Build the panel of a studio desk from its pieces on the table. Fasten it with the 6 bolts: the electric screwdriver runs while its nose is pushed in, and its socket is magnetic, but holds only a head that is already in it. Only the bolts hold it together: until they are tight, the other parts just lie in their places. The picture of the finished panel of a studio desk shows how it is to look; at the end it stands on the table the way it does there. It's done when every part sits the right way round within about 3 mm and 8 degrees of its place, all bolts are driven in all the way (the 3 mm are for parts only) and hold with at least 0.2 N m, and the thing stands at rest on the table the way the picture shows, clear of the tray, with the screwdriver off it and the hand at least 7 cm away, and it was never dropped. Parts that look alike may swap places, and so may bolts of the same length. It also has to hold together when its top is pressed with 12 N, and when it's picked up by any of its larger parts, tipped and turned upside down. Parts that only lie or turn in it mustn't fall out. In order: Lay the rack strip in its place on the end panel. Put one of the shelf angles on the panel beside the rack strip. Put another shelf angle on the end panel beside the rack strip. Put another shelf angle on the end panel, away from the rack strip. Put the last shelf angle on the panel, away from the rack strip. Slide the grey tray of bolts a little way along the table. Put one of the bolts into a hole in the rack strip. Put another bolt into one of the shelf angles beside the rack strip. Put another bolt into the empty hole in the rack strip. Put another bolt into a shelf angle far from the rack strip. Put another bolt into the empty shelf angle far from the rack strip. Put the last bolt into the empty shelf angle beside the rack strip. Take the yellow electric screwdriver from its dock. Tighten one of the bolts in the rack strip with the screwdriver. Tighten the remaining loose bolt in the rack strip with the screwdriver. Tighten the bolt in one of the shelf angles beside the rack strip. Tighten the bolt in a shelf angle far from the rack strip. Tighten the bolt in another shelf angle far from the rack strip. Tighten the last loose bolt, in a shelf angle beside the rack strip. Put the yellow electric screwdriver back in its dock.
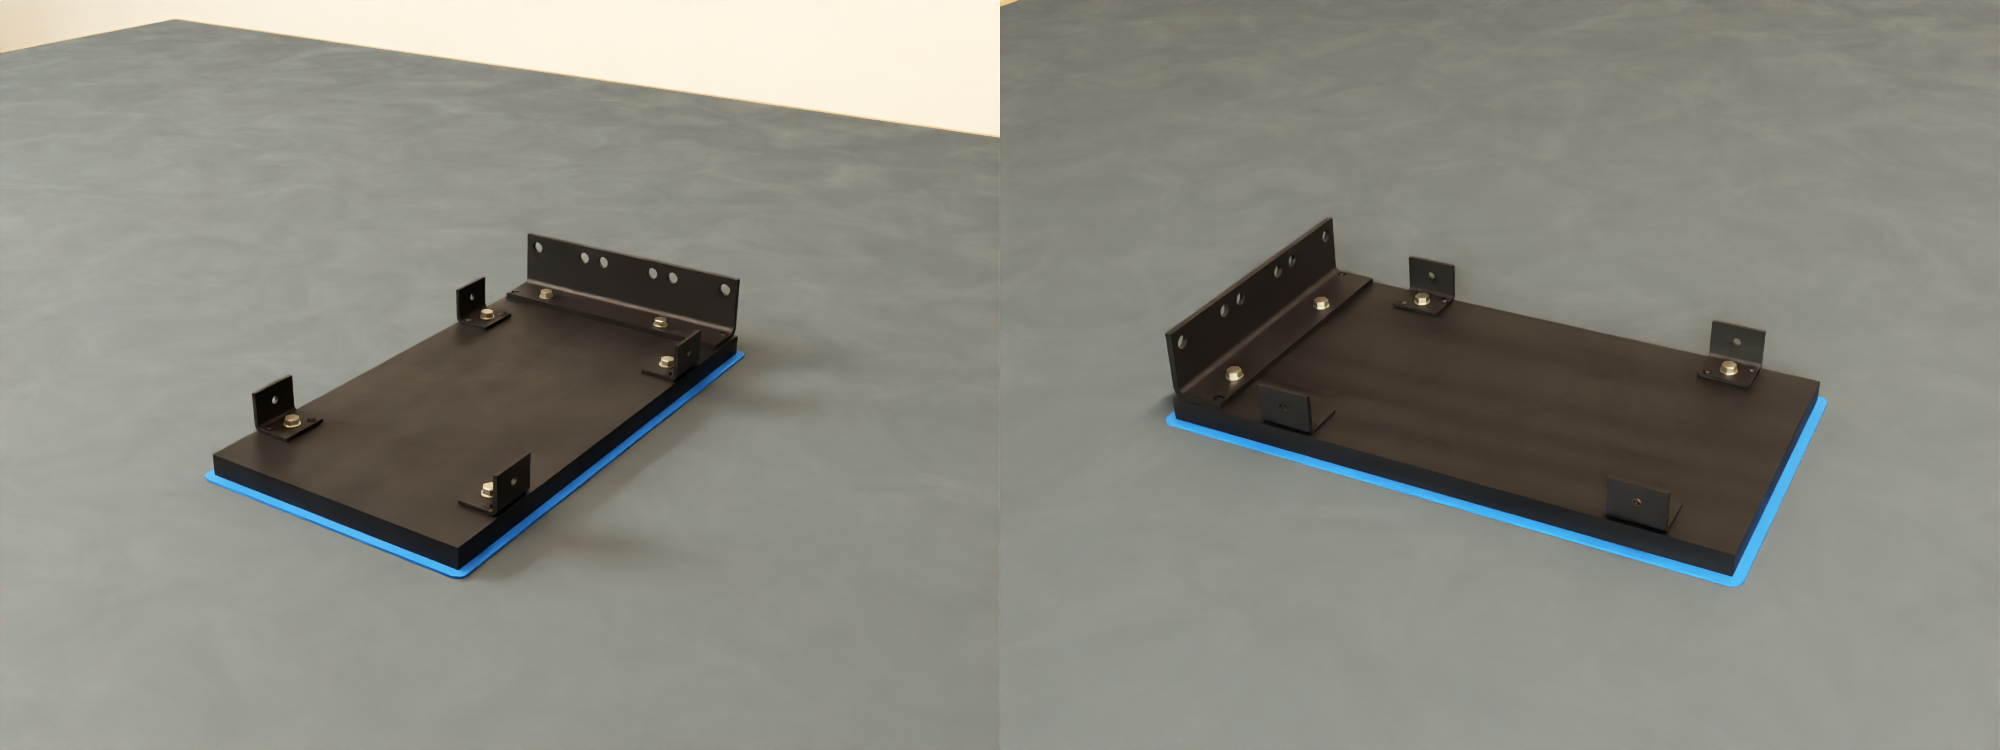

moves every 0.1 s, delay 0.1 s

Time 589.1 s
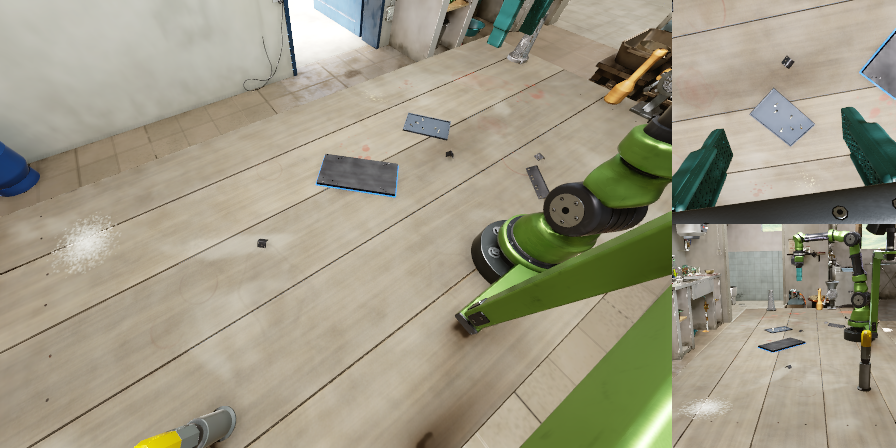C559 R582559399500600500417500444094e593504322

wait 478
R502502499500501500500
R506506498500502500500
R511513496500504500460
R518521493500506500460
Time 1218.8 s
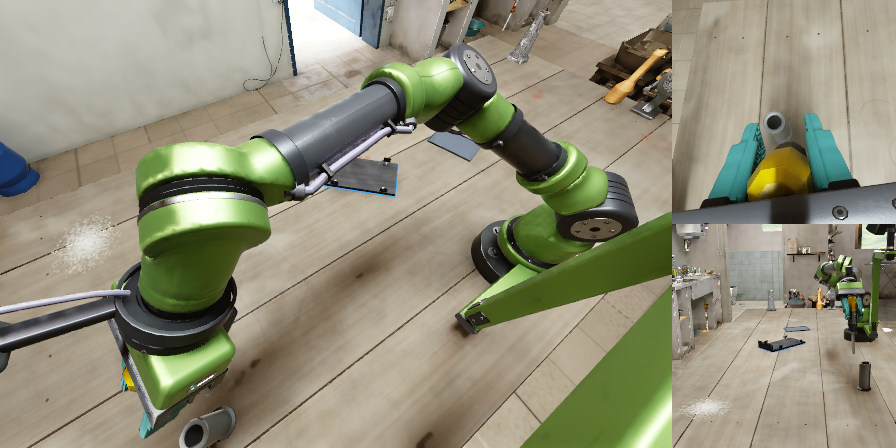C559 R450574245453576455431500572036e529544326

R509503526501505499500e529461507
R511503539501508498500e540453505
R512502547501509498500e540460506
R513505548502509498500e535471507
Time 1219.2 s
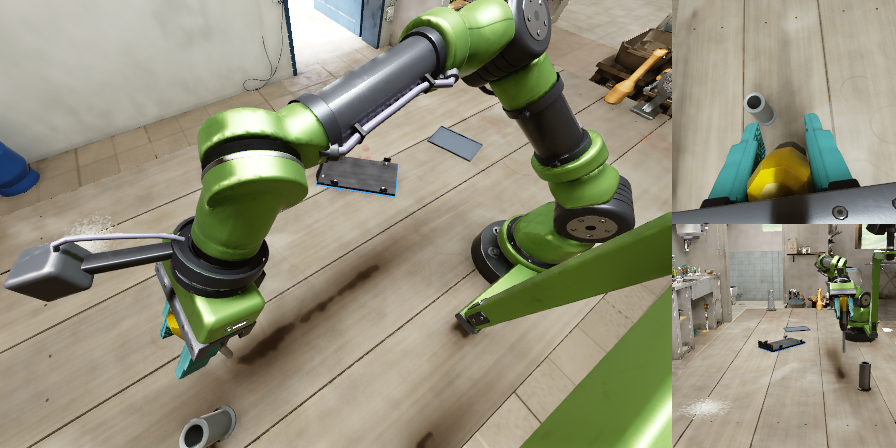C559 R454575258451578461438500578036e541530331

R513506548502510498500e531478508
R513506549501510497500e530481505
R513506548501509497500e529481499
R512505547502509498500e527482495
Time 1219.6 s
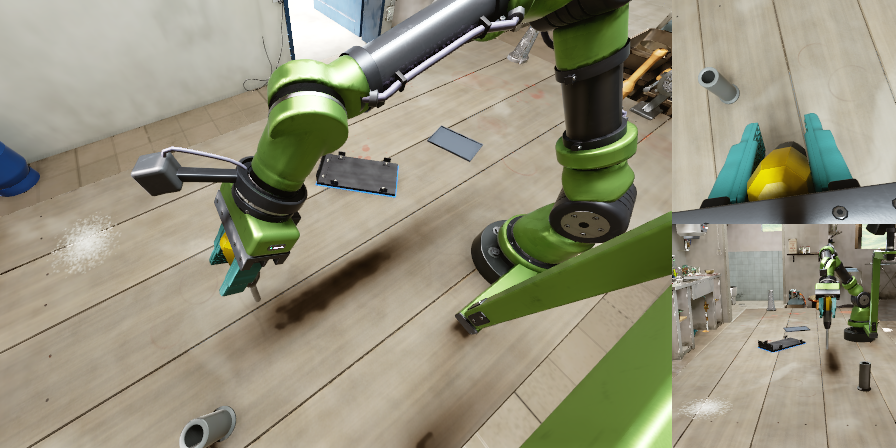C559 R459578279448580470450500587036e555519334

R512504547502510498500e525484492
R512504548501510497500e522486491
R512504549501509498500e519490493
R513505548501509498500
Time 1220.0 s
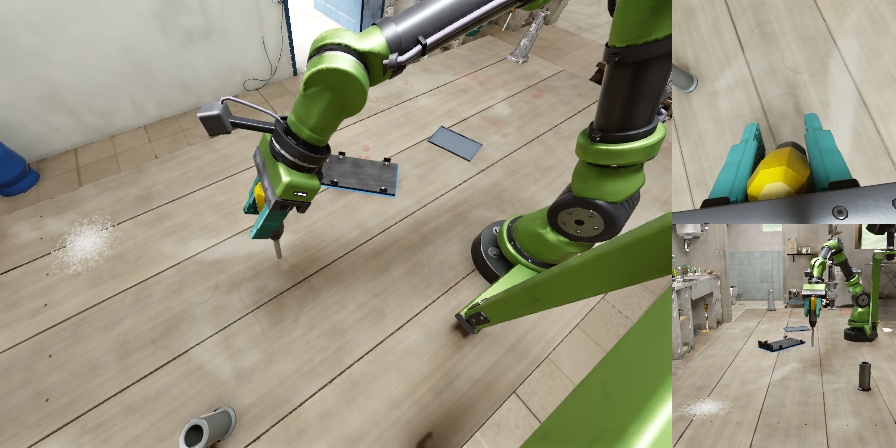C559 R464580300447582479463500593036e567512332

R513506547501510498500
R513505547501510497500
R514505547500510497500
R514505546500509498500
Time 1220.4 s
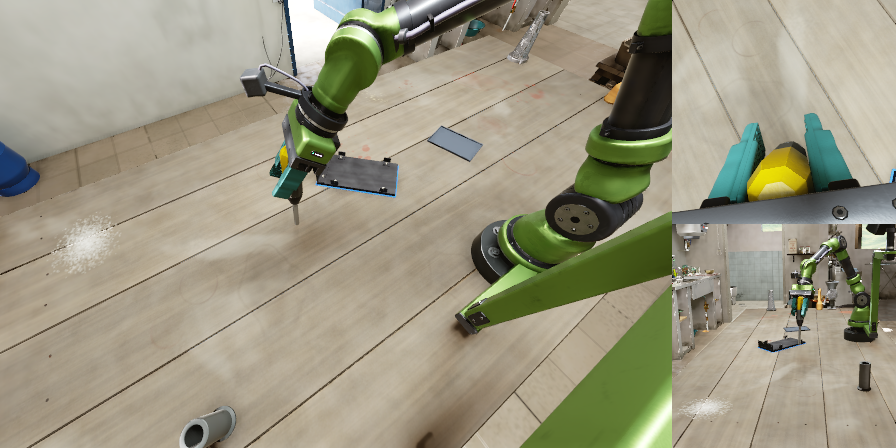C559 R469583321447584487477500597036e573510332

R514506547501509498500
R514506548501510497500
R513506548500510497500e505503512
R513505549500509498500
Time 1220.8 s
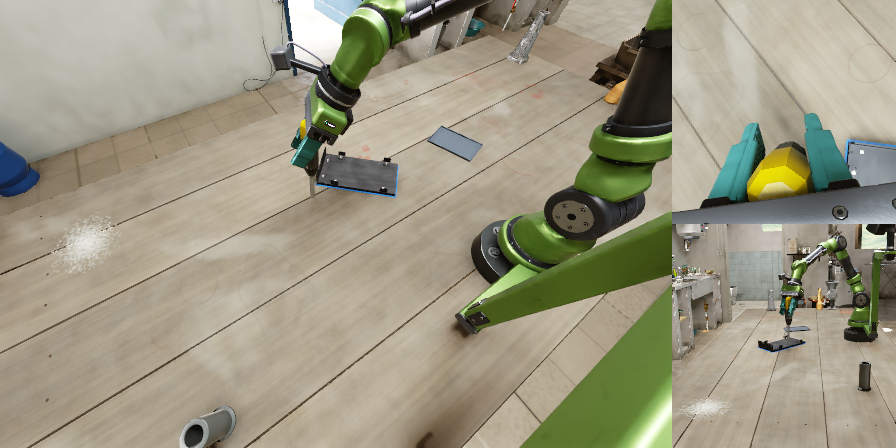C559 R475585342449586495491500600036e577510335

R513504546500509498500
R511504541500508498500
R509503534500507498500
R506504523500505499500
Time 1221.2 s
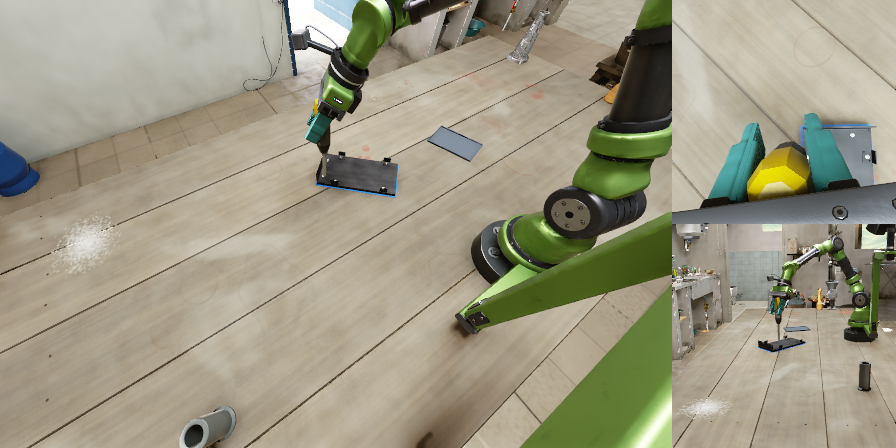C559 R480588362451587502505500600036e578512340

R503504513501503499500
R502504506
R500502501500501500500
R500501500
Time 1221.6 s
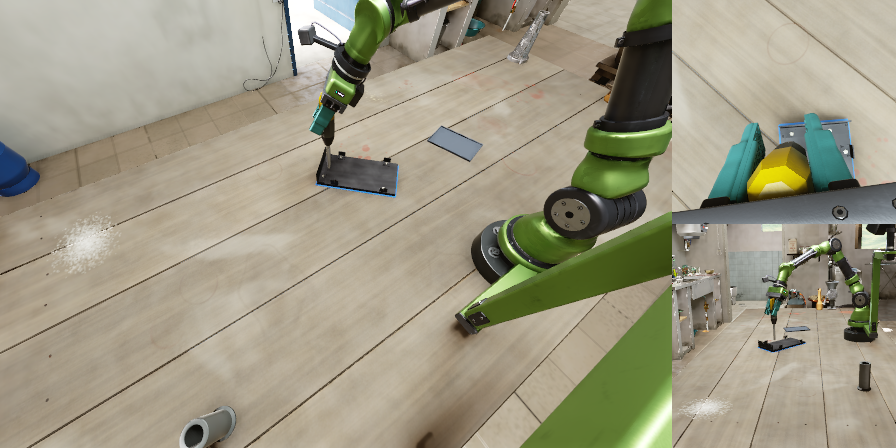C559 R481590369453588505510500600036e578513342

hold
hold
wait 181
R500500500
R498502500
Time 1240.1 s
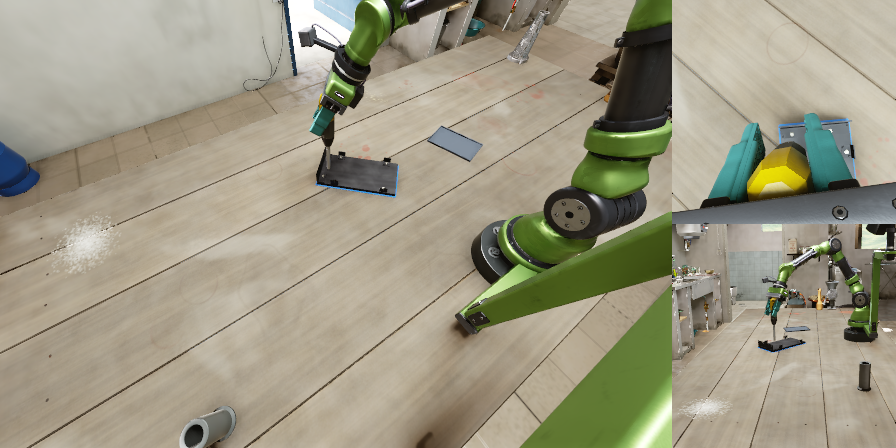C559 R481590369452588505510500599036e577513342

R495505500
R493508500
R492509500
R493508501
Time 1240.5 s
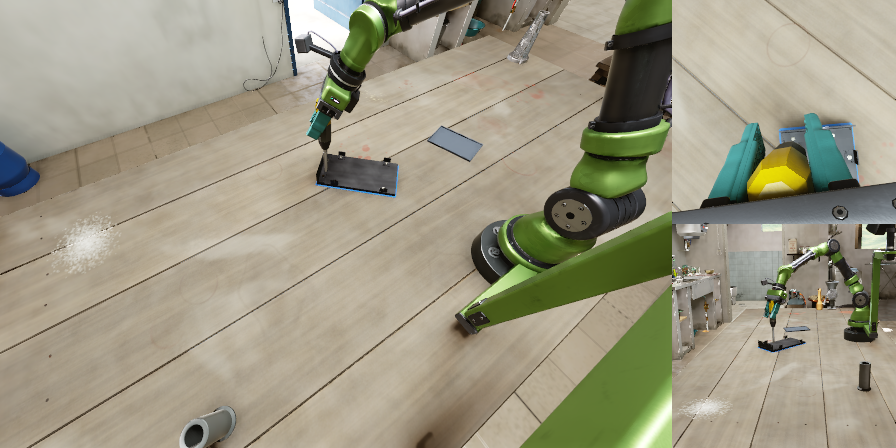C559 R479593369453588505510500599036e575514343

R495507501
R498506500
R500505499
R500504499
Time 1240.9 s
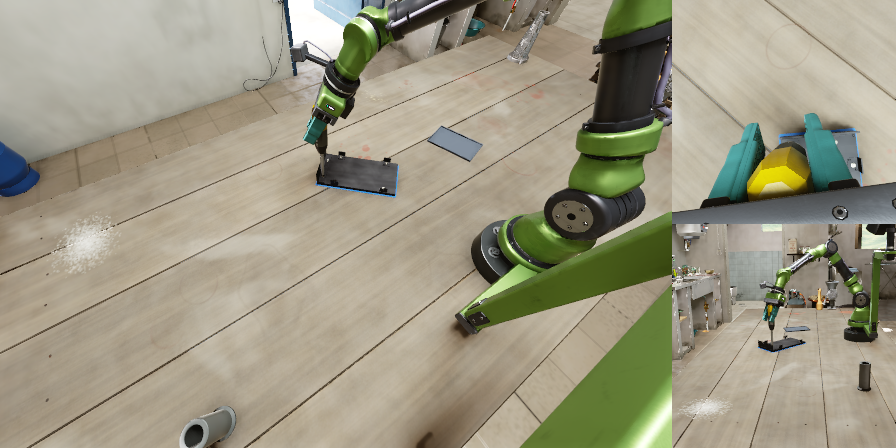C559 R477597369452588505511500599036e573516345

R500502500
R500502500
R500502500
R500502500
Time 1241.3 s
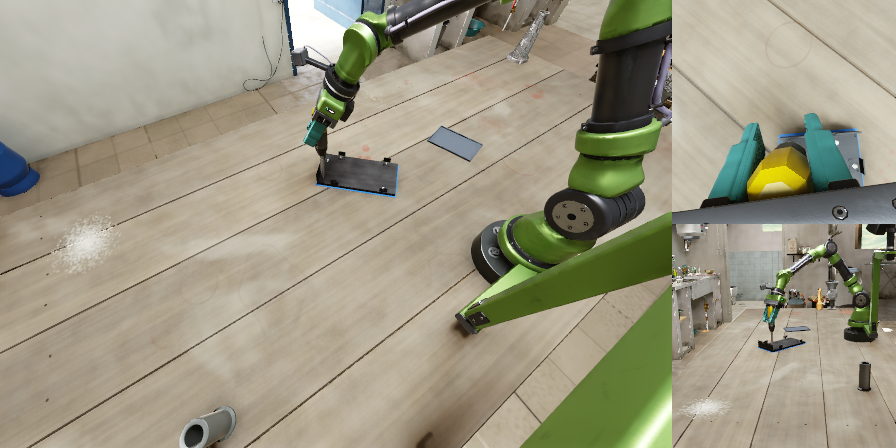C559 R477598369453588505510500599036e572516345

R500502500
R500503500
R500504500
R500504500
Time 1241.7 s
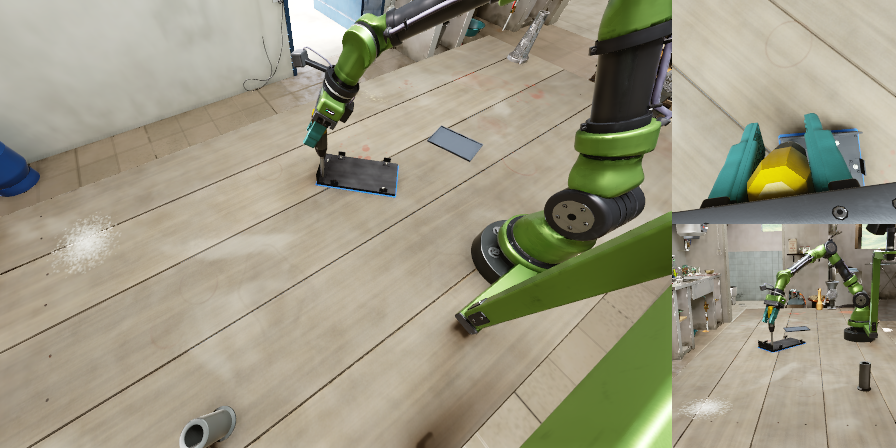C559 R477599369453588505510500599036e572517346

R500505500e500503505
hold
hold
R500504500
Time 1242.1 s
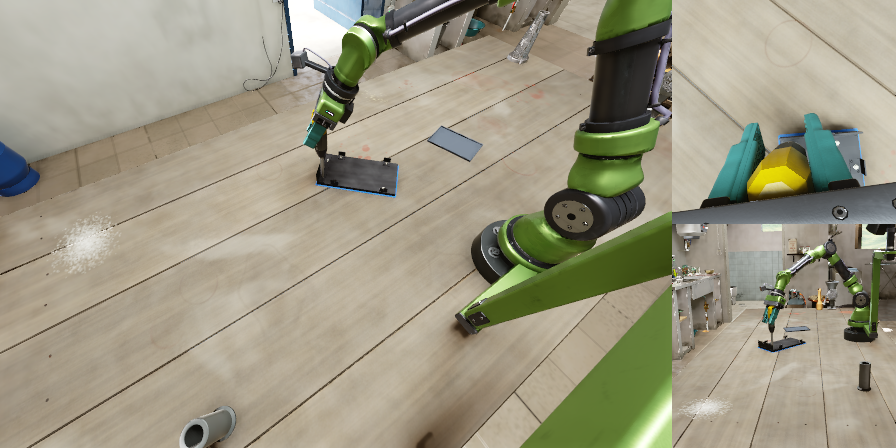C559 R477599369453588505511500599036e572517346

R500505500
hold
hold
hold
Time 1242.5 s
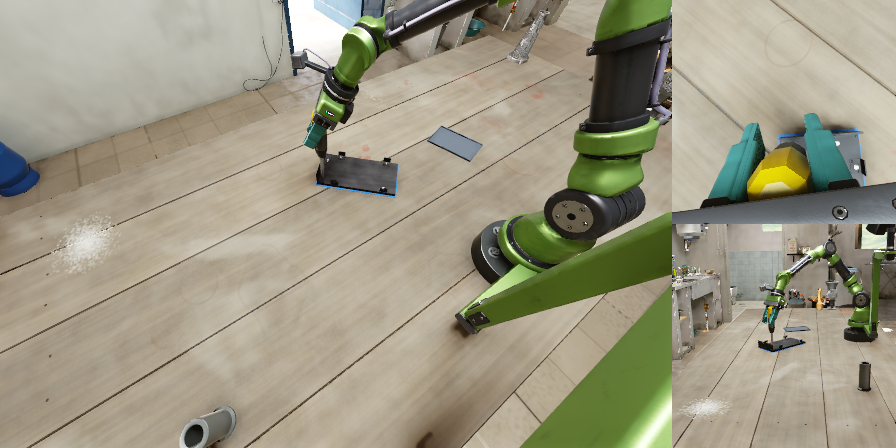C559 R477599369453588505511500599036e572517347

hold
hold
R500505500
hold
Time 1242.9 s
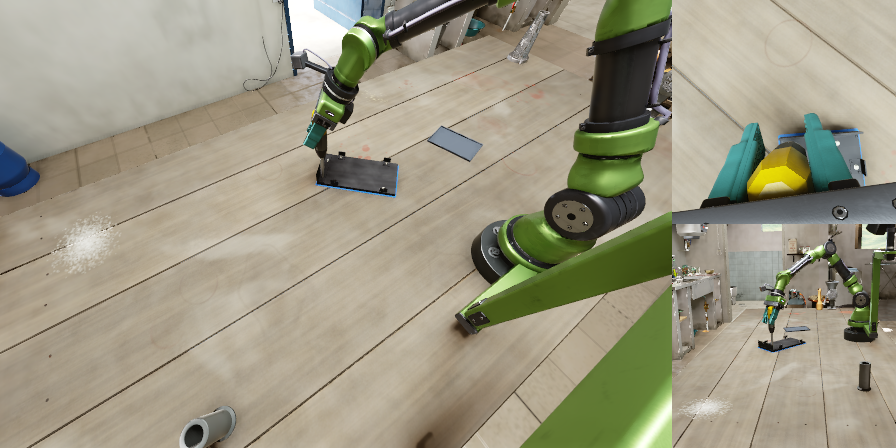C559 R477600369453588505511500599036e572517347

hold
hold
hold
hold
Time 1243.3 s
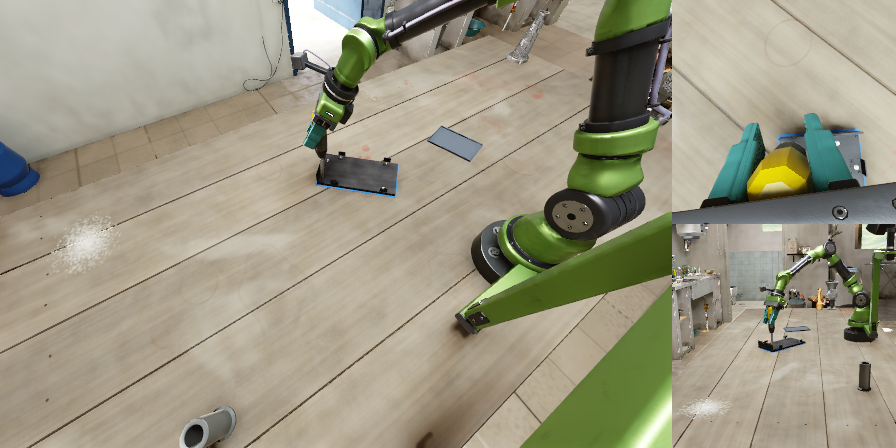C559 R477600369453588505511500599036e572517347

hold
hold
R500505500
hold
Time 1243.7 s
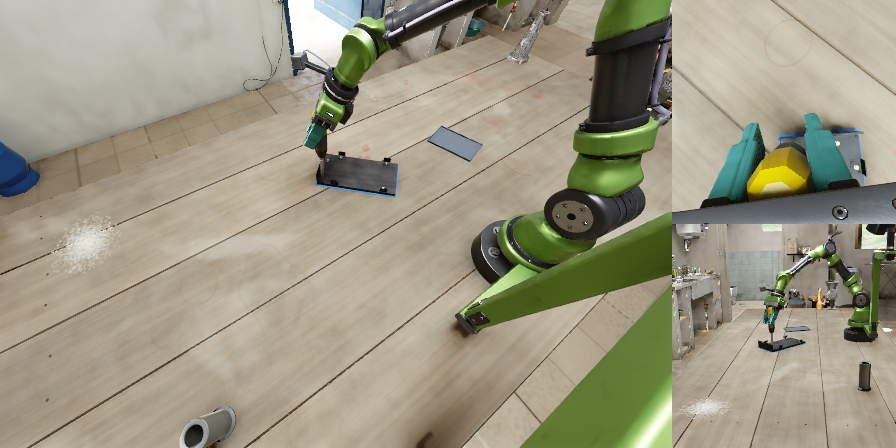C559 R477600369453588505511500599036e572517347

hold
hold
hold
hold
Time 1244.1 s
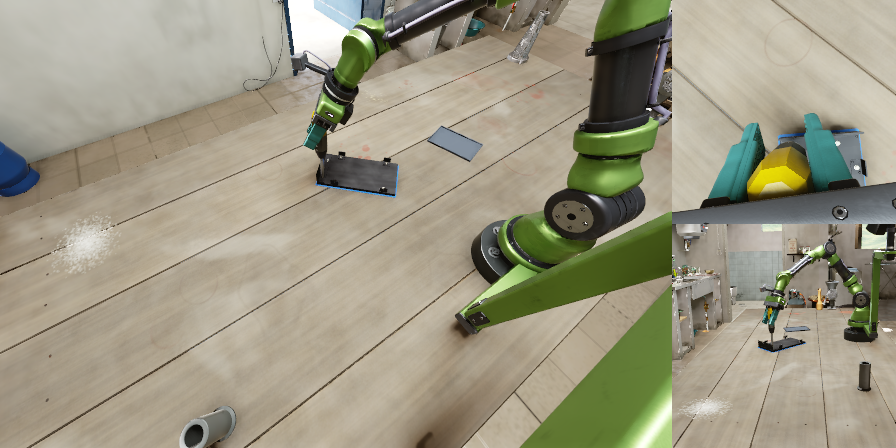C559 R477600369453588505510500599036e572517347

hold
R501504501
hold
hold
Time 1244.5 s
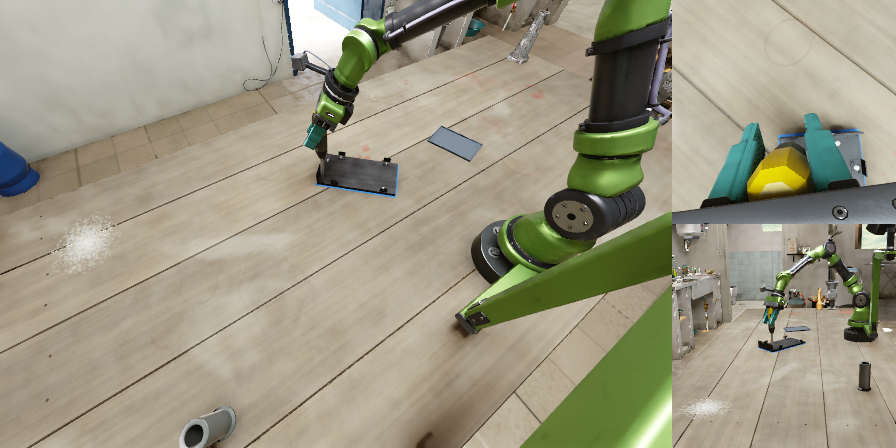C559 R477600369453588505510500599036e572517347

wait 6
R500503500500498500500
R500500500500495500500
R501497499500495500500
R501497500500500500500
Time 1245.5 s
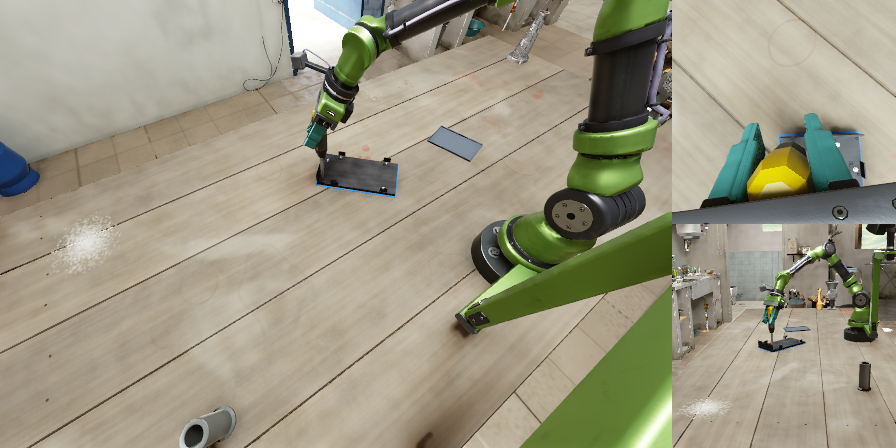C559 R477599369453588502506500600036e572518348

R500497501
R500497500500497499500
R500496499
R501496501501501500500
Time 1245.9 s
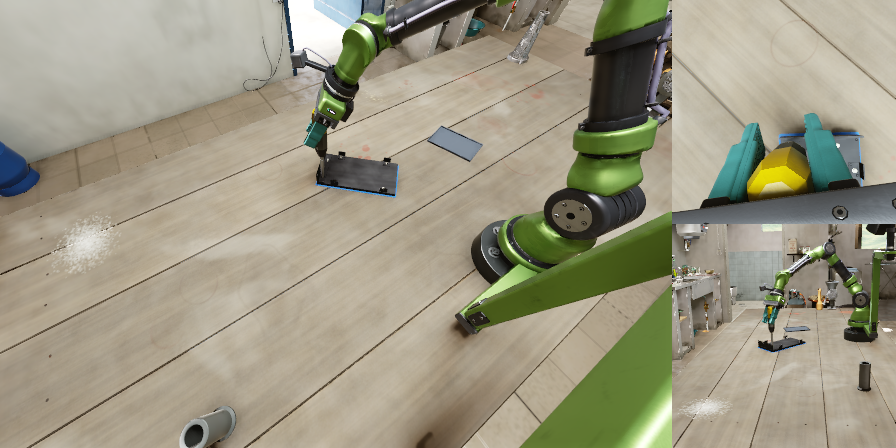C559 R477599369453588501504501600036e573518348

R500496500501504500500
R500497499500501500500
R500497499500498500500
hold
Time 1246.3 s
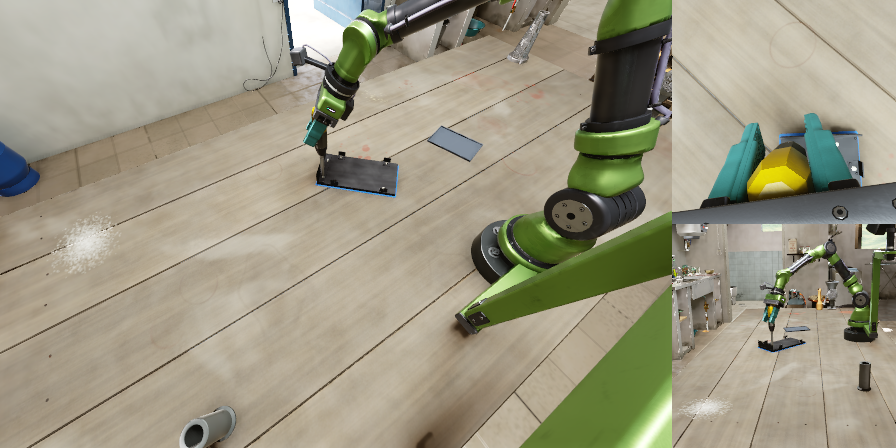C559 R477598369452588503506500600036e573517347

hold
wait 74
R500495500
R501491500
R501487500
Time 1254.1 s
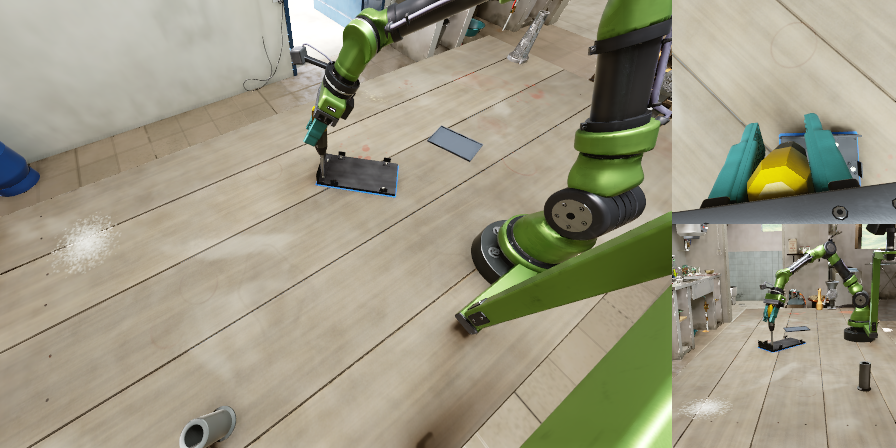C559 R477597369452588503505500600036e573517347

R500486500
R500485501
R501486503
R506490513500501500500
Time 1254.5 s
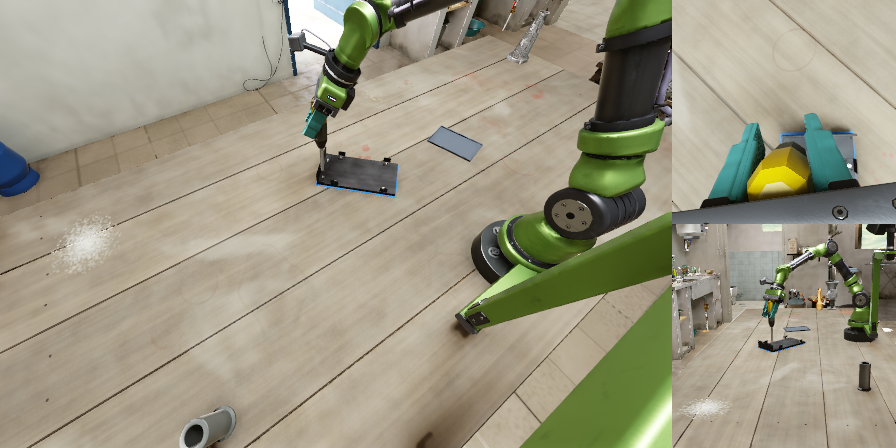C559 R477591369452588503505500600036e574516345

R510495525500503500500
R513498530500503500500e508505512
R513500527500502500500
R510501520500502500500
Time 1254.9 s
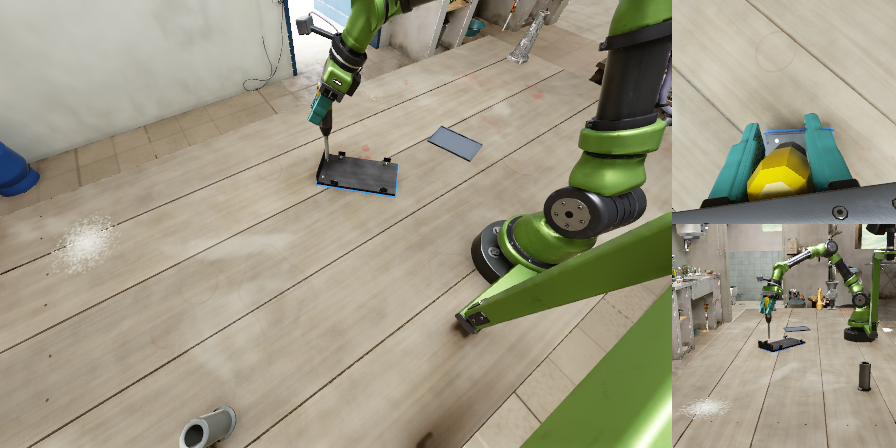C559 R481589378453588504508500600036e577516348

R507503513
R504503508500501500500
R501502504
R500501501
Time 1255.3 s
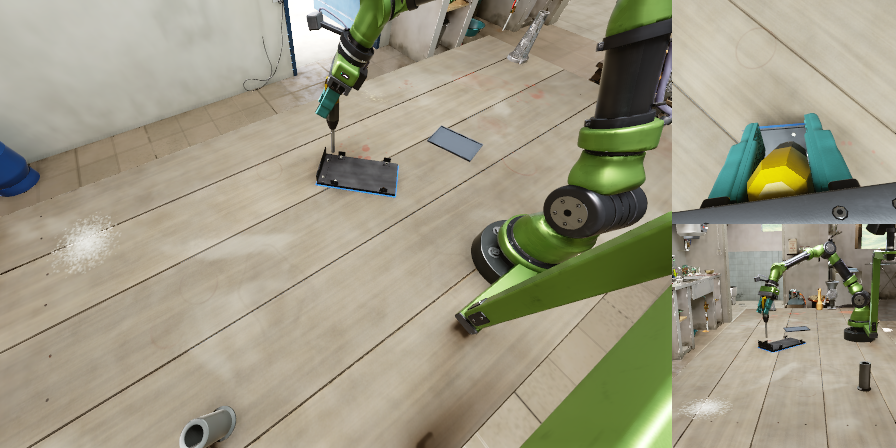C559 R484590385453588505510500599036e579518350

hold
hold
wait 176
R499501500
R496503500
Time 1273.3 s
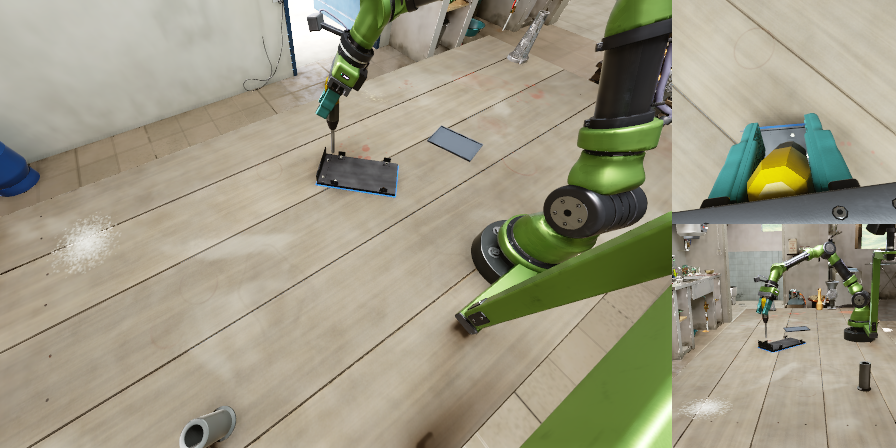C559 R484590385452588505510500599036e578518351

R494506501
R493508501
R494509501
R495508500
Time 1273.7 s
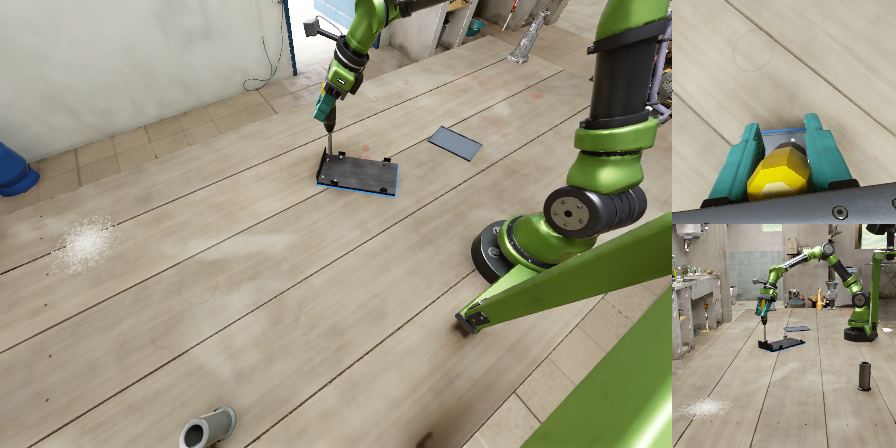C559 R481593385453588505510500599036e576519352

R497506500
R500505500
R501504500
R501503500
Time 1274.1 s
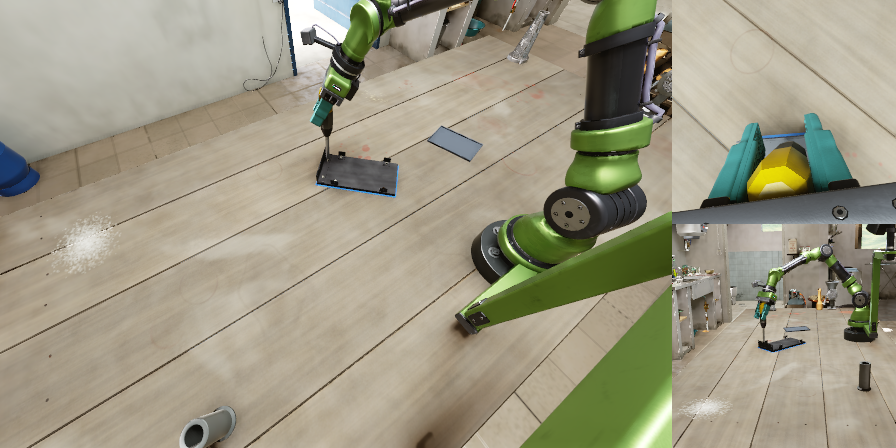C559 R480596385452588505510500599036e575521353

R500502500
R500502500
R500502500
R500503500
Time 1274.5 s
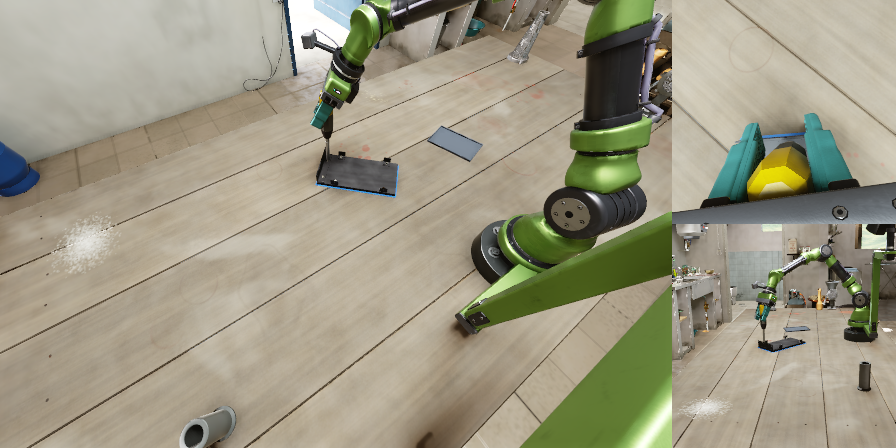C559 R480598385452588505510500599036e574521353

R500504500
R500505500
R500505500
R500505500
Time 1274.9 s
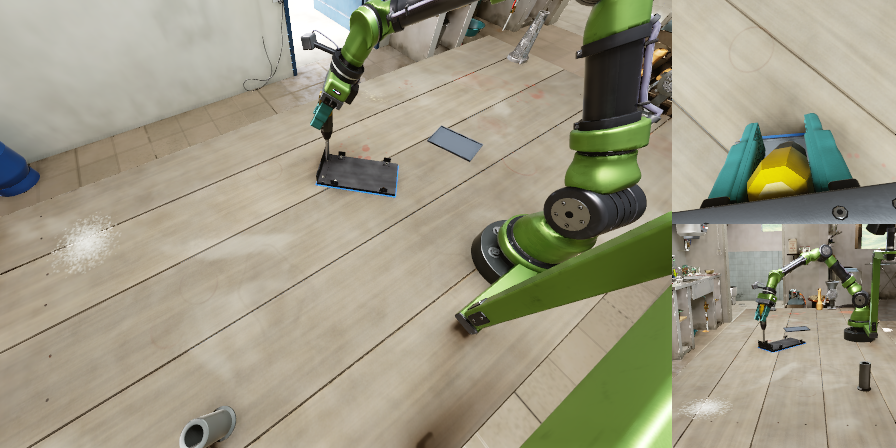C559 R480598385452588505510500599036e574521354

R500506500
hold
hold
R500504500
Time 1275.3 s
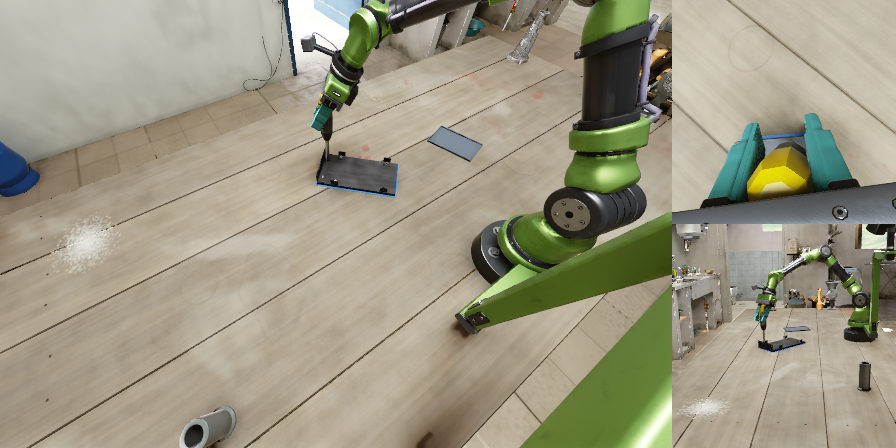C559 R480599385453588505510500599036e574522354

hold
hold
R500504499
R500505499
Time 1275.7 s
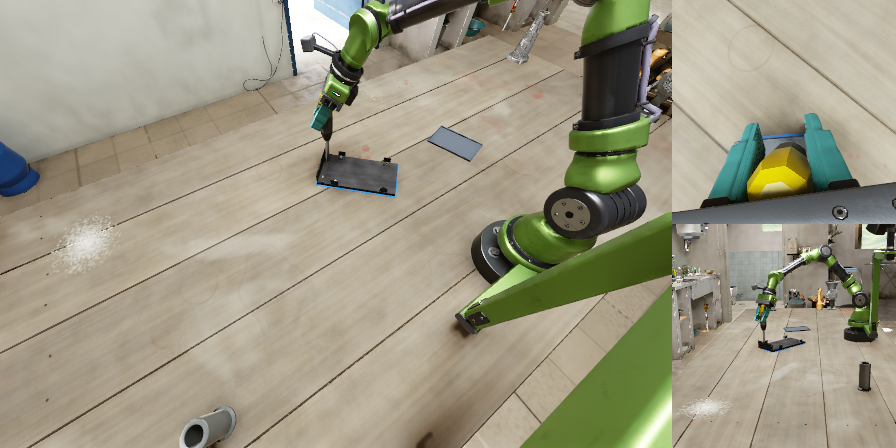C559 R480599385453588505510500599036e574522354

hold
R500504500
hold
R500504501
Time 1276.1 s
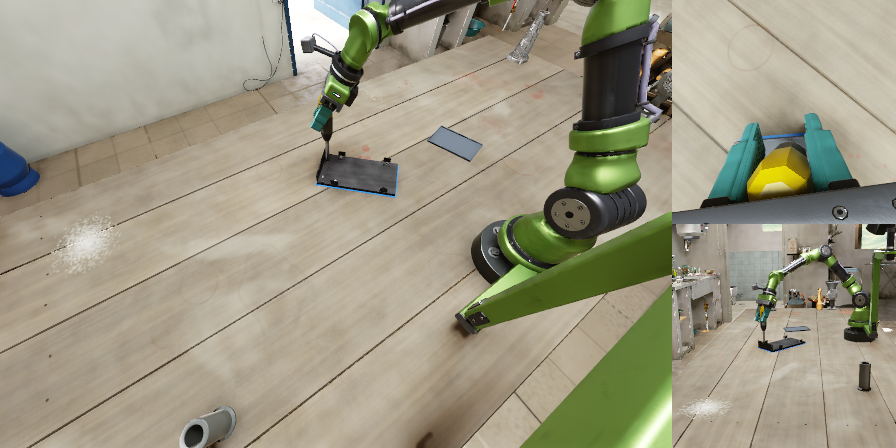C559 R480599385453588505510500599036e574521354

hold
R500504500
hold
hold
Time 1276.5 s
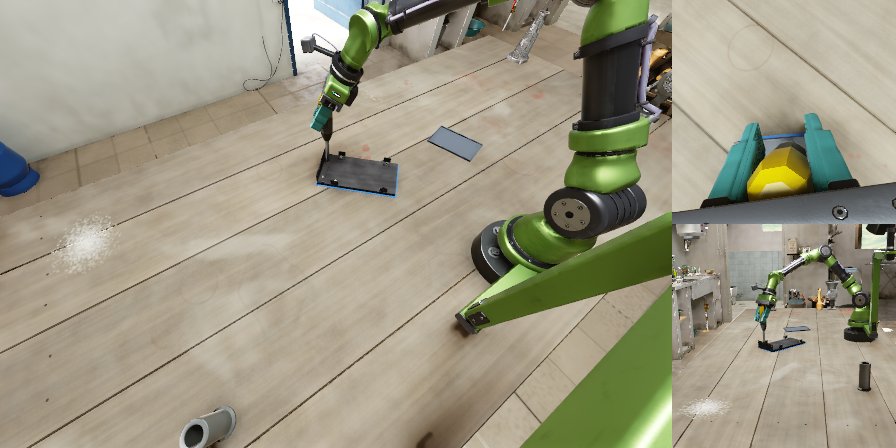C559 R480600385453588505510500599036e574522354

R500505500
hold
hold
hold
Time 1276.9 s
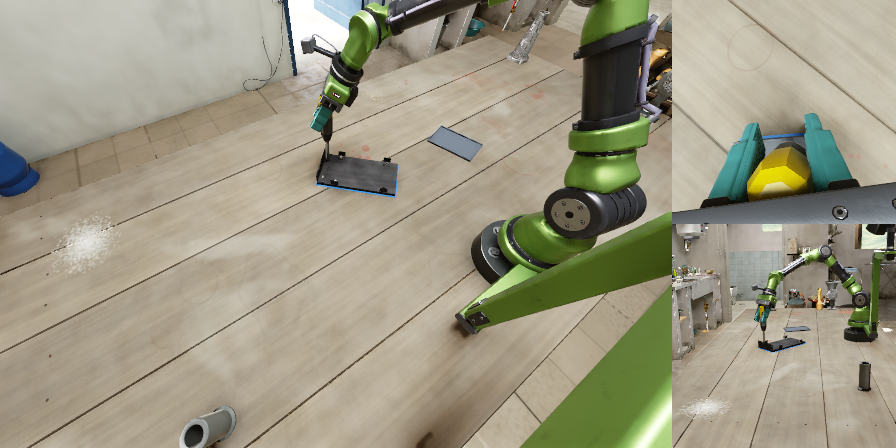C559 R480600385453588505510500599036e574522354

hold
hold
hold
R500505500
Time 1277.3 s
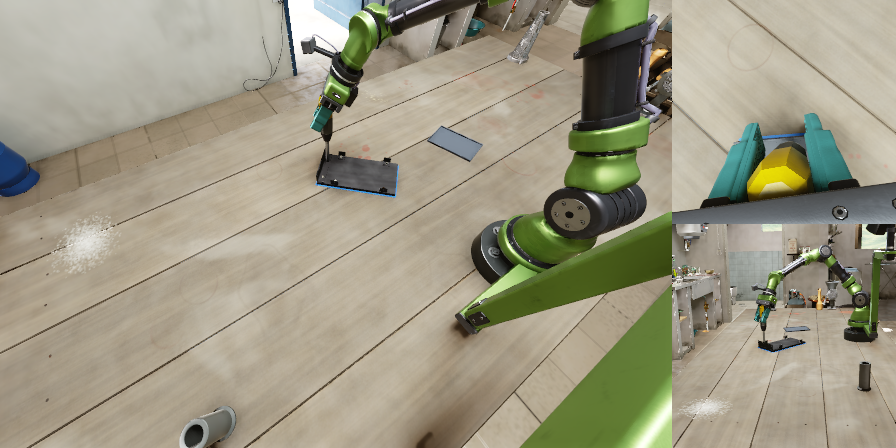C559 R480600385453588505510500599036e574522354

hold
hold
hold
hold
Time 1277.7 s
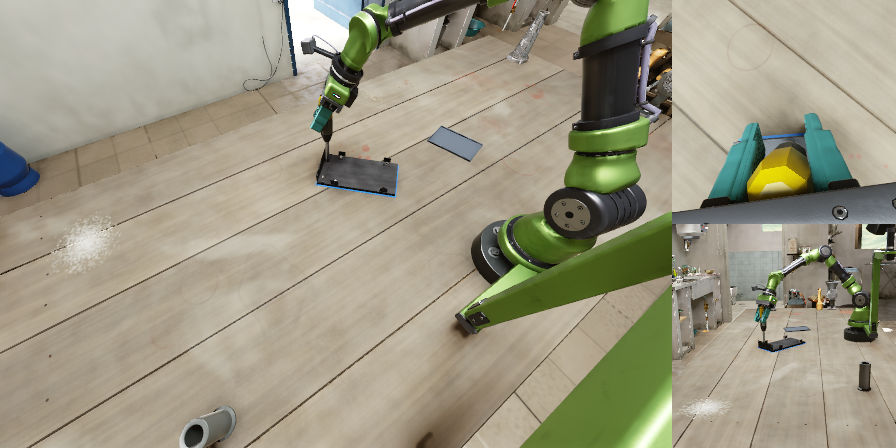C559 R480600385453588505510500599036e574522354

hold
hold
hold
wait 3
R500502500500497500500
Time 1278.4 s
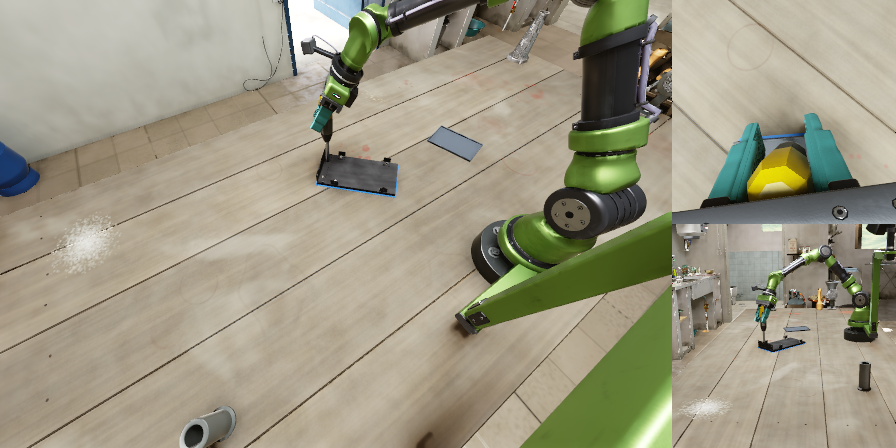C559 R480600385453588505510500599036e574522354

R501498499500494500500
R501498500
R500498501500502500500
R500497500500501500500
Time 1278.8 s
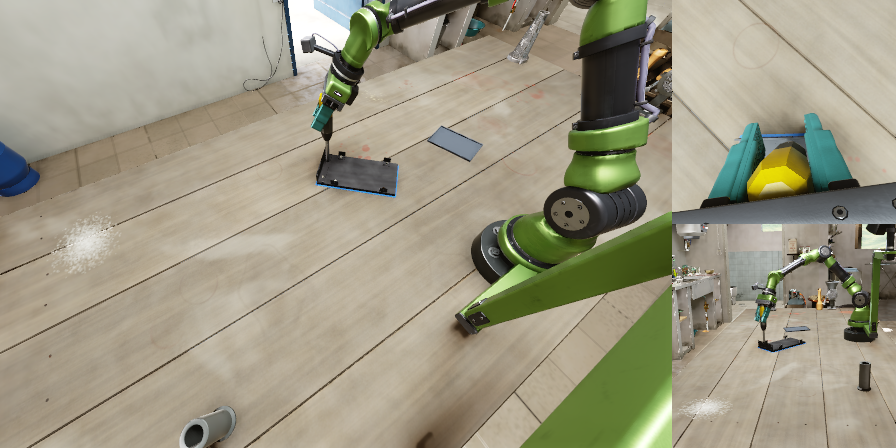C559 R480599385452588502506500600036e574522355

R500496499500496500500
R500496499500497500500
R500496501500503500500
R500497500
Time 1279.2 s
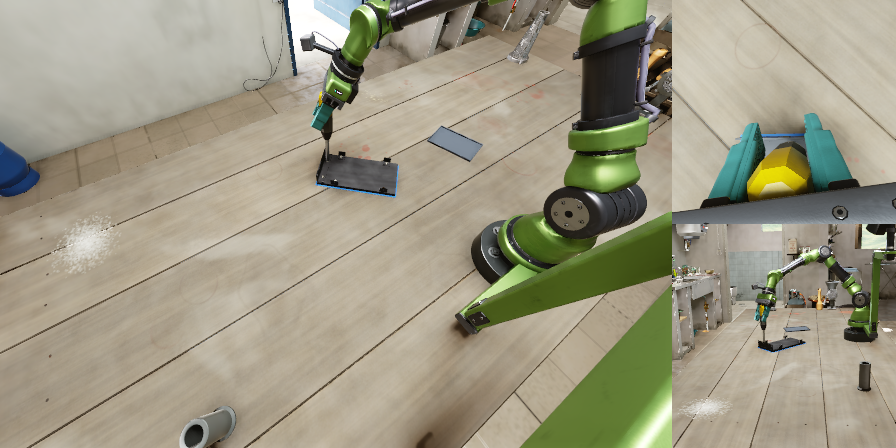C559 R480598385452588502504500600036e574522355

R501496499500500500500
R501497499500498500500
hold
hold
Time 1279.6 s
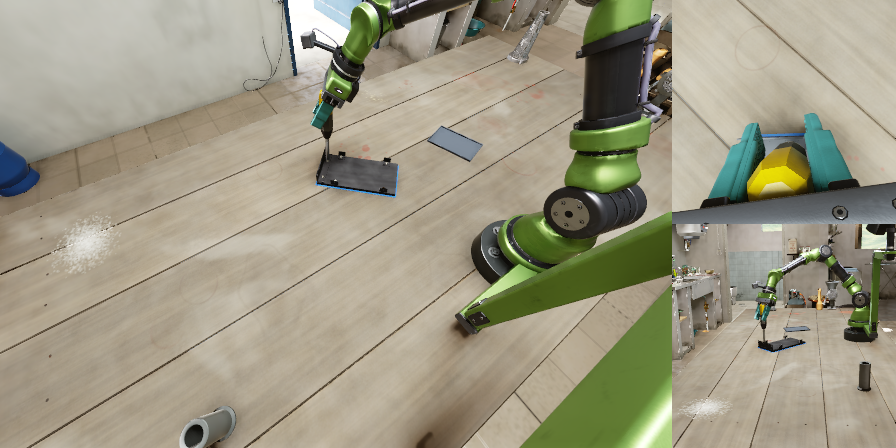C559 R480597385452588502505500600036e575521354

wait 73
R500497500
R500493500
R500488500
R500486501
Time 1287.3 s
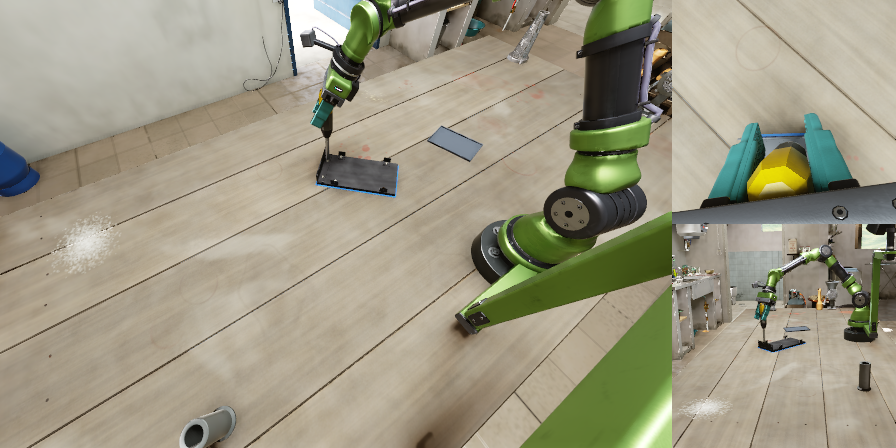C559 R480596385452588502505500600036e575521354

R502484501e504497498
R506484502
R514488504500502499500
R526495507500503500500
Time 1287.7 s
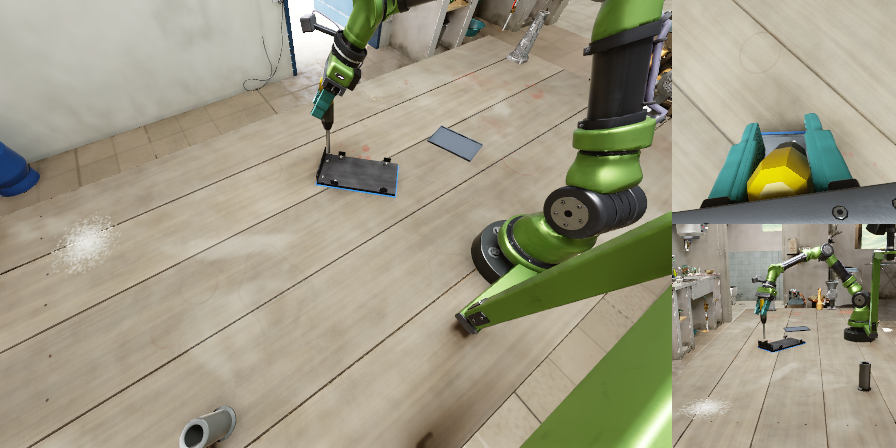C559 R481590385452588502505500600036e577520353

R531500508500503500500
R526502507500503500500
R516502503
R507503501
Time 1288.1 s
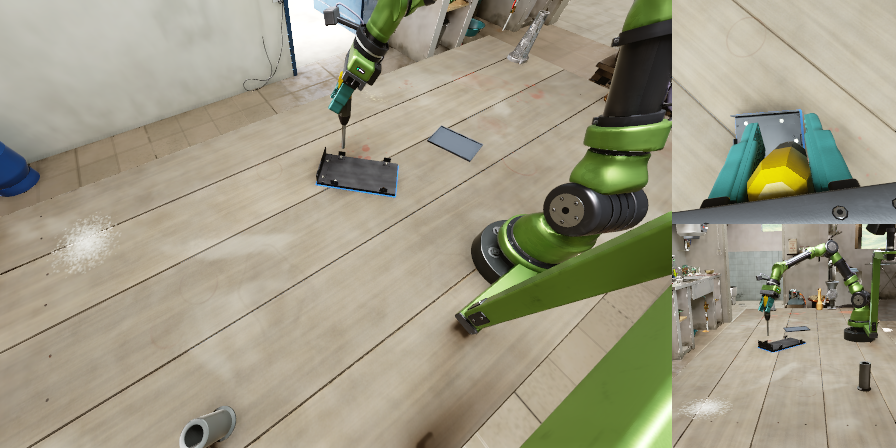C559 R492589388452588505510500600036e584516349

R502503500
hold
hold
hold
